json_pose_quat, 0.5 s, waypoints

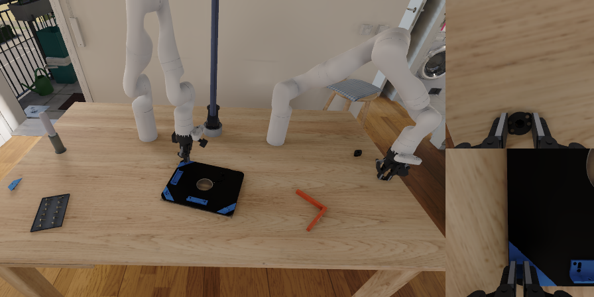R 264 -107 50, 0 0 -100, 97 -25 0, 7. L 316 772 25, 0 0 -100, -20 -98 0, 27. Camera 1072 28 783, -77 2 -64, 0 100 4
{"right": {"position": [0.264, -0.107, 0.050], "rotation": [0.000, 0.791, 0.612, 0.001], "gripper": 0.007}, "left": {"position": [0.316, 0.772, 0.025], "rotation": [0.000, 0.995, -0.099, -0.002], "gripper": 0.027}}

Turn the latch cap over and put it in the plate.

{"right": {"position": [0.264, -0.107, 0.049], "rotation": [0.000, 0.791, 0.612, -0.001], "gripper": 0.018}, "left": {"gripper": 0.000}}
